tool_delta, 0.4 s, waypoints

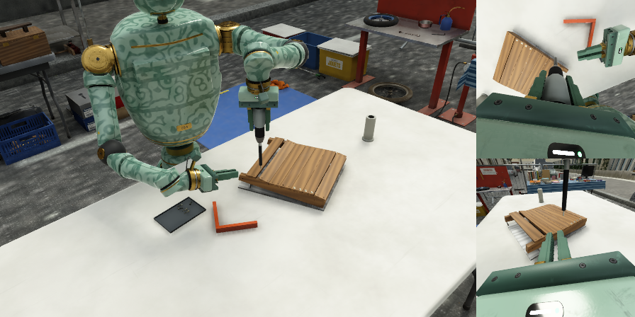R -60 755 1010, 90 19 39, 43 -21 -88, 9. L 29 595 1024, 0 100 0, -99 0 12, 36. Base. Camera 893, -3 57 82, 100 6 0

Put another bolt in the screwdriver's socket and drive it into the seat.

R485481478516476424501 L486425544500500500490
